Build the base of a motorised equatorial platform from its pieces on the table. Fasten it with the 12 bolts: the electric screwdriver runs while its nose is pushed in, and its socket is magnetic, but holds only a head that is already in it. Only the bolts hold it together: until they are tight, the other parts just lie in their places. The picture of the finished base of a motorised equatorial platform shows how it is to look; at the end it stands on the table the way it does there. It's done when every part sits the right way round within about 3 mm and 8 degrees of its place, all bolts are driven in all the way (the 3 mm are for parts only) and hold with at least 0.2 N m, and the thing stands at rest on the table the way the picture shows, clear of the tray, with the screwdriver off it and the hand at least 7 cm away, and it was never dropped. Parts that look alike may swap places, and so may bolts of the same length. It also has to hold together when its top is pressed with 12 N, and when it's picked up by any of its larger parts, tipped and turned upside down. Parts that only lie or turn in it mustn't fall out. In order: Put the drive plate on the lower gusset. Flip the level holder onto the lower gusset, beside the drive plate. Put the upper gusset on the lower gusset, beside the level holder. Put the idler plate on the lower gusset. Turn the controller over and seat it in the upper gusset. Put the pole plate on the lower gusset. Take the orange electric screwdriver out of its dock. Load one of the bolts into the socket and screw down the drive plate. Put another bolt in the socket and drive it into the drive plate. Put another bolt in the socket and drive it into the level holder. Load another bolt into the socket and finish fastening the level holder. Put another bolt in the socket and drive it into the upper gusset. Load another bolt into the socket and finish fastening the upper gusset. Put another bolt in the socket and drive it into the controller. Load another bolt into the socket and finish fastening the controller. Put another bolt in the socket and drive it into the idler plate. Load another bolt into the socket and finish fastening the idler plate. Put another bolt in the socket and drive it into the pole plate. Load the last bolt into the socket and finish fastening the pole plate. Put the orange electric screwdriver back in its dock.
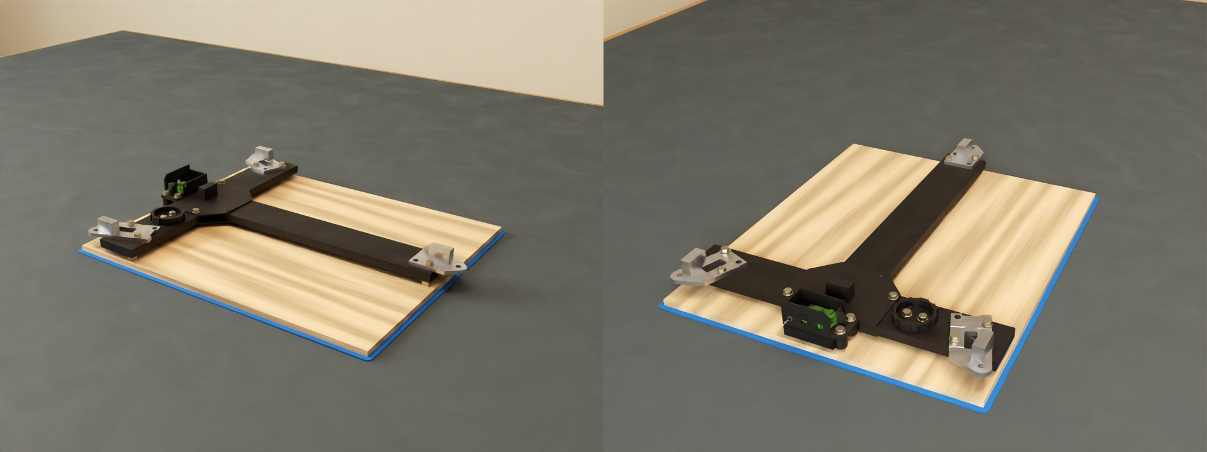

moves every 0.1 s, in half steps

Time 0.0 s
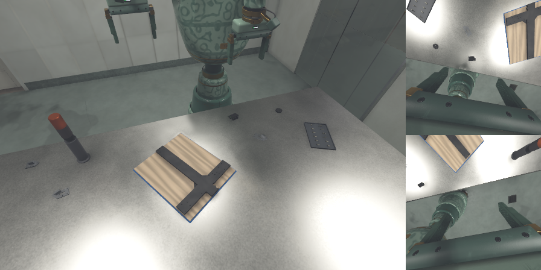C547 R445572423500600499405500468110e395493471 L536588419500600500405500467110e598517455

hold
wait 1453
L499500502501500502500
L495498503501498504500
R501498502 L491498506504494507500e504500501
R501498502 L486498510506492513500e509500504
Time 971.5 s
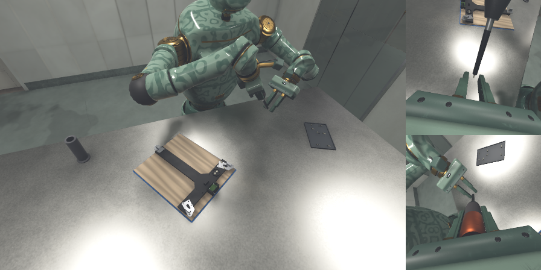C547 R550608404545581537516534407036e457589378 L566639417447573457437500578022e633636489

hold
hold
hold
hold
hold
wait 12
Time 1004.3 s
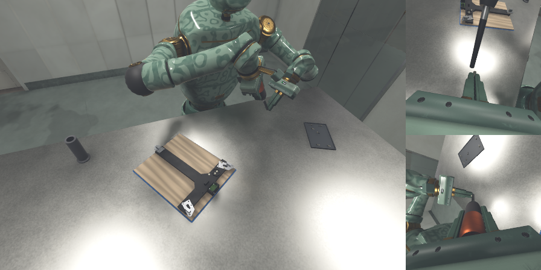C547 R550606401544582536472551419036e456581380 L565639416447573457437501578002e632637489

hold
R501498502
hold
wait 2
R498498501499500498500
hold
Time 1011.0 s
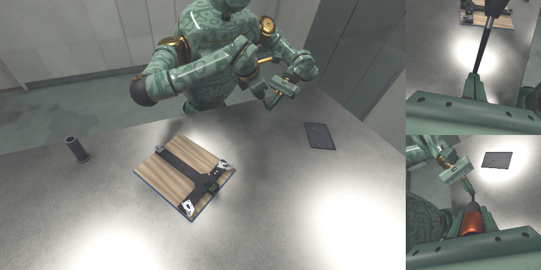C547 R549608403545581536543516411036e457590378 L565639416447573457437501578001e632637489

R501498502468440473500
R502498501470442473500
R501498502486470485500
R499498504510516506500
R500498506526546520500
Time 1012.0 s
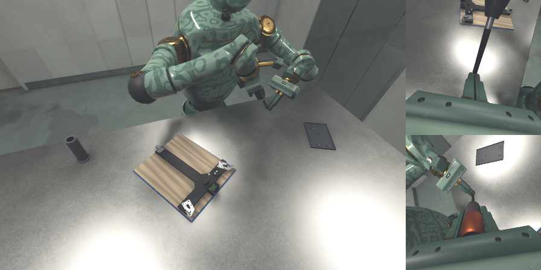C547 R549608403545582536514533407036e456588379 L565639416447573457438501578001e632637489

R501498502501498498500
hold
hold
hold
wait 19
L498498501500500500520
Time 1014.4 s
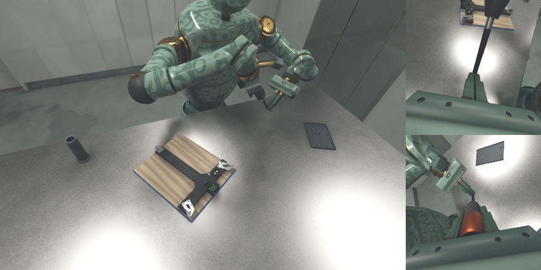C547 R549608403545581537515533407036e456588379 L566639416447573457437501578002e632637489

hold
hold
hold
hold
hold
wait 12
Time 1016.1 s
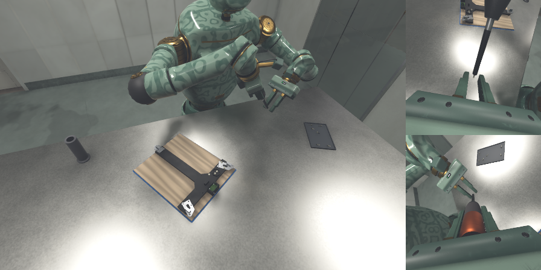C547 R550608403546581537516533407036e456588379 L565639416447573457437500578022e632637488

hold
hold
hold
hold
hold
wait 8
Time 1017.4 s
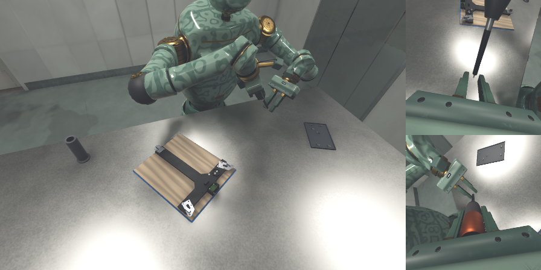C547 R550608403546581537516533407036e456588379 L565639416447573457437500578022e632637488

hold
hold
hold
hold
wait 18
R496494499 L501498502
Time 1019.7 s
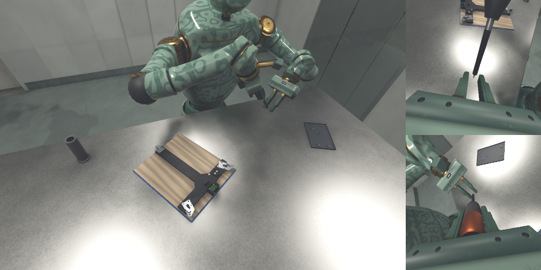C547 R550608403546581537516533407036e456588379 L565639416447573457437500578022e632637488

R489486490498500501500 L510490506500504500500
R480478479497500503500 L522484506499510496500
R466480457494502508500 L542490501498522486500
R454484438491502513500 L556500493500536477500
R449486425490502515500 L567506486501546473500
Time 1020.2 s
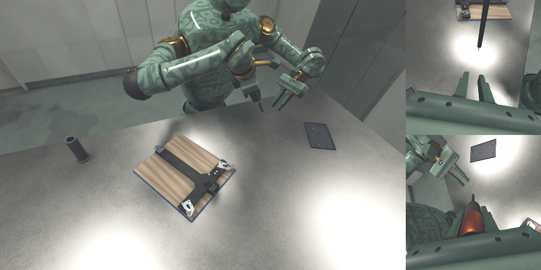C547 R542604394541585533514530406036e453585380 L574637416448578466452506587022e635631488

R446490421488502516500 L574508482498550469500e502464470
R444492422486502516500 L576510482497552468500
R442492422486504518500 L574512482499552467500
R443496420486504518500 L577516479499552465500
R447500417486502516500 L579520479499554465500
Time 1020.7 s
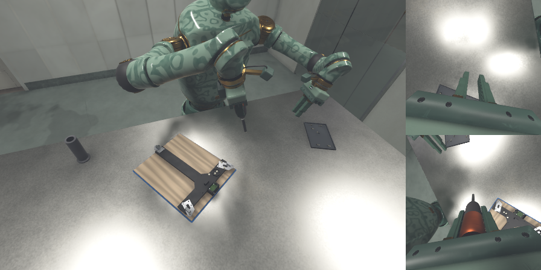C547 R527603372527594522507521402036e449579381 L596641411462592488504514599022e635621480

R449504416486502516500 L580522481499552467500
R449508418486502518500 L578522481497552466500
R447510419486502518500 L579524479497552466500e489486476
R445512419486502516500 L577528477497550468500e490488480
R443512420486504516500 L563532481499542471500
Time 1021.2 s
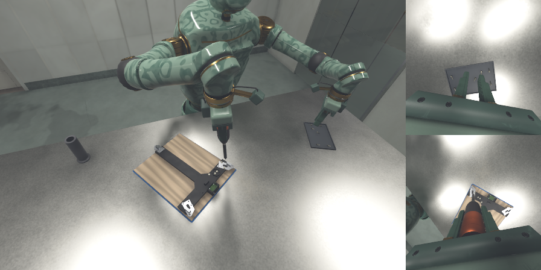C547 R513606349512599510503510401036e451578381 L619648405488599500554507584022e632616472

R443514420486504518500 L546538486498532476500e487516491
R452518428488502516500 L525538491498518486500
R462524444489500513500 L509530495498506494500
R477526467492500508500 L502516499
R491524488 L498504501498500499500
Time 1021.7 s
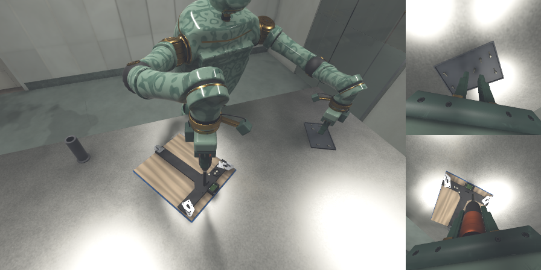C547 R501612332499600501501501400036e454581380 L626657403499600501568500574022e630621471

R496512499
R499500502
hold
hold
L501498502
hold
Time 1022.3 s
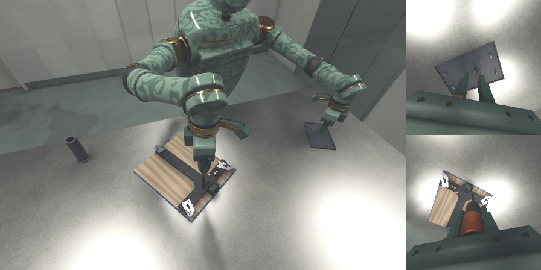C547 R501614332499600500501500400036e453582380 L626657403499600500568501574022e630621471

hold
hold
hold
hold
hold
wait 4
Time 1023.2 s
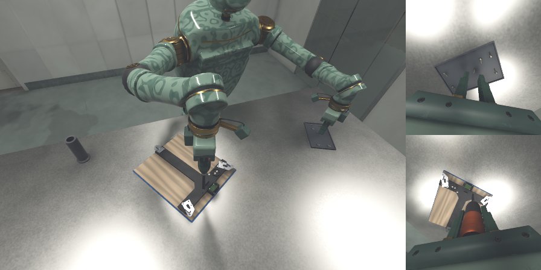C547 R501614332499600500501500400036e453582380 L626657403499600500568501574022e630621471

hold
hold
hold
hold
hold
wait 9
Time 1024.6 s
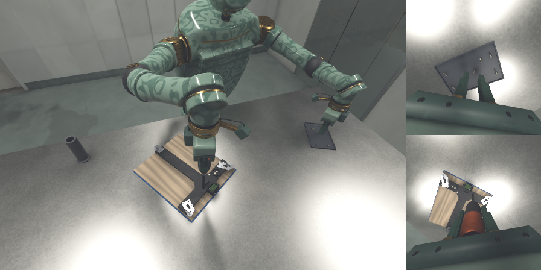C547 R501614332499600500501500400036e453582380 L626657403499600500568501574022e630621471

hold
hold
hold
hold
hold
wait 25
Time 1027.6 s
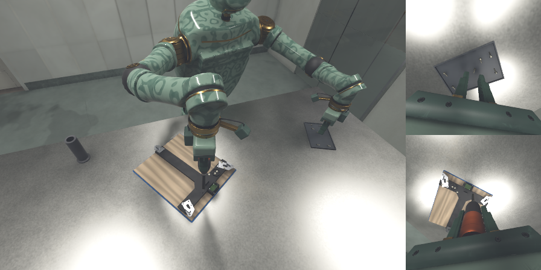C547 R501614332499600500501500400036e453582380 L626657403499600500568501574022e630621471

hold
hold
hold
hold
hold
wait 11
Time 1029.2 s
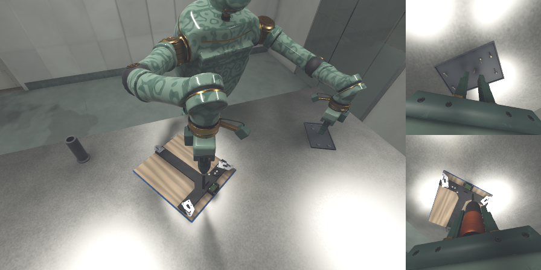C547 R501614332499600500501500400036e453582380 L626657403499600500568501574022e630621471

hold
hold
hold
hold
hold
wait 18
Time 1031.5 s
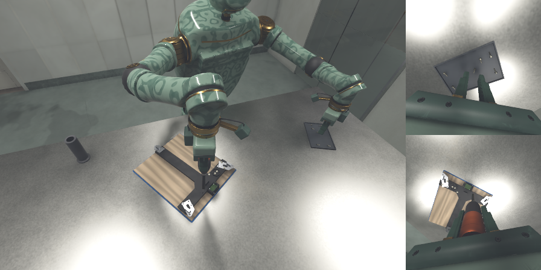C547 R501614332499600500501500400036e453582380 L626657403499600500568501574022e630621471

R499502502 L501502502500500500487
R498512501 L501508502500496500500
R498518499 L499512502
R498516501 L499512502500496500500
R497510503 L501512502
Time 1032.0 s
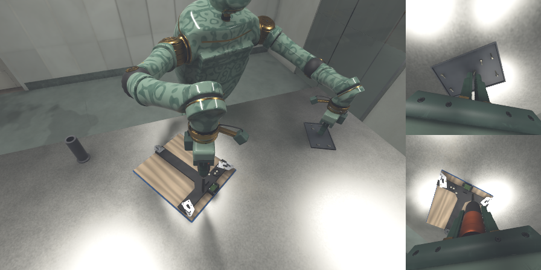C547 R501619331499600500501500400036e452585380 L626660403499600500565500576007e629623472

R497502503 L501512502
R501498502 L499508502
R505496503
R503496503 L499500502500500500493
R495496505
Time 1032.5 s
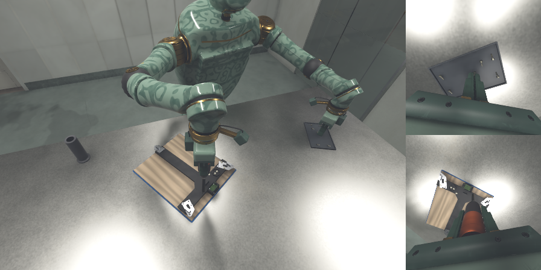C547 R501619332499600500501500400036e452585380 L626661403499600500565500576002e629624472

R492498502
R497498497
R501498498
R503498505 L500500500
R500498508
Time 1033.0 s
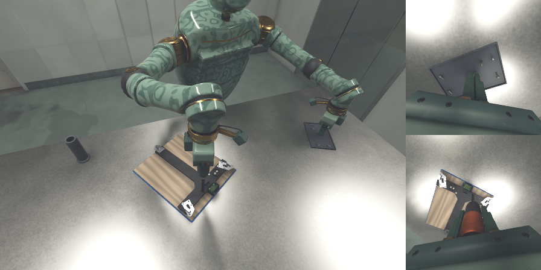C547 R500620332499600499501499400036e452585380 L626661403499600500565500576002e629624472

R495498503
R495498497
R503498495
R506498500
R502496508
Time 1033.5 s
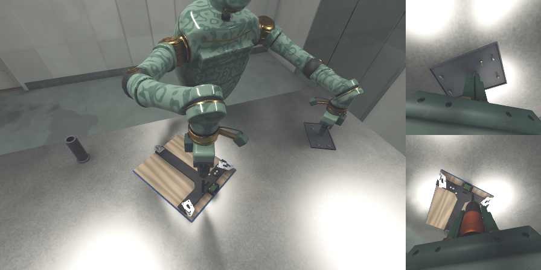C547 R501620331499600500501500400036e452586380 L626661403499600500565500576002e629624472

R496496507
R496498501
R499498498
hold
hold
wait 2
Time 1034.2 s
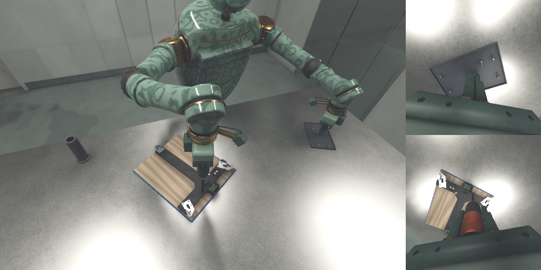C547 R500620331499600500501500400036e452586380 L626661403499600500565500576002e629624472

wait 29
L499496502
R500502500 L499484502
R500506500 L496470501501496502500
R499506502 L481460505500486508500
R499506502 L464456512500476515500
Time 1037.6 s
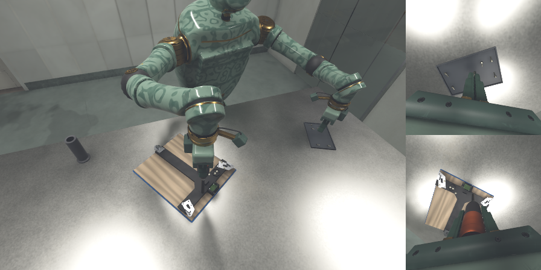C547 R500621331499600500501500400036e452586380 L623655404495600500560503580002e630620472

R500506500 L443460517500464523500
R500506500 L427468522501454529500
L419470522503450532500
L417472522501448535500
R499504502 L415474523501448535500
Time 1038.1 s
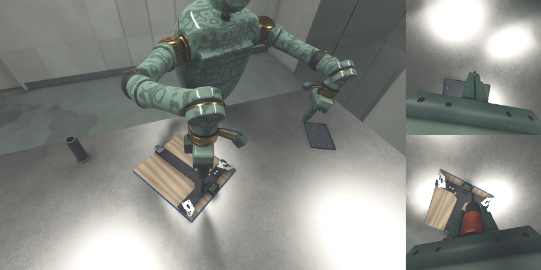C547 R500621331499600500501500400036e452587380 L602646410470595492516513598002e636617478

L416474520501448535500
L417478516501448535500
R501506502 L417482516501448535500
L418486518501448535500
L420488519501448533500
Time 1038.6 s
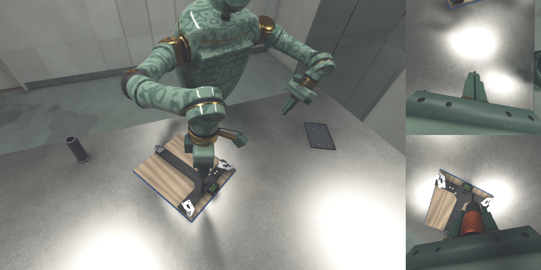C547 R500622332499600499501499400036e451587380 L579641414451582472463509592002e638622486

L427490520500454531500
L438492517498462525500
L453494511499472519500
L471496506499482513500
R500506500 L486498502
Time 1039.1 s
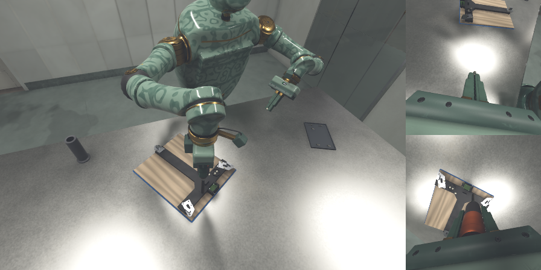C547 R500622332499600499501499400036e451587380 L566640417447573457438500578002e638629491

L496498501501498502500
hold
hold
R499506502
hold
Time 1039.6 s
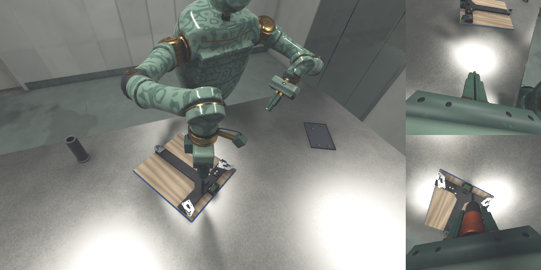C547 R500622332499600499501499400036e451587380 L566640417446573457438500578002e638629491

hold
hold
hold
hold
hold
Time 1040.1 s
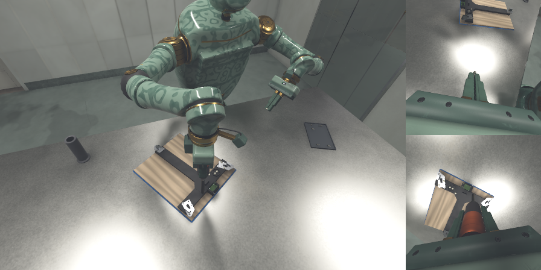C547 R500622332499600499501499400036e451587380 L566640417446573457438500578002e638629491

R500504500
hold
R500506500
hold
hold
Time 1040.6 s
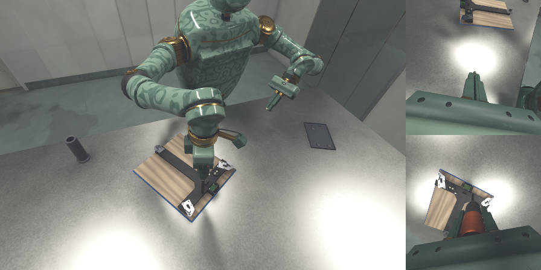C547 R500622331499600500501500400036e451587380 L566640417447573457438500578002e637629491

R500506500
hold
hold
R499506502
hold
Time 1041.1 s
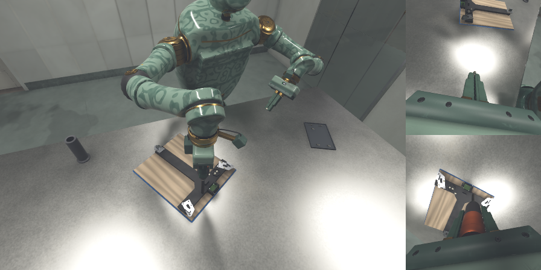C547 R500622332499600499501499400036e451587380 L566640417446573457438500578002e637629491

hold
R500506500
hold
hold
hold
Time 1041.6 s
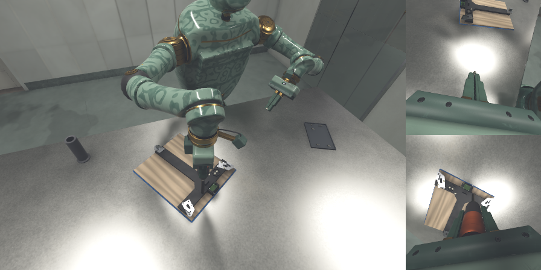C547 R500622331499600500501500400036e451587380 L566640417446573457438500578002e637629491

hold
hold
hold
hold
hold
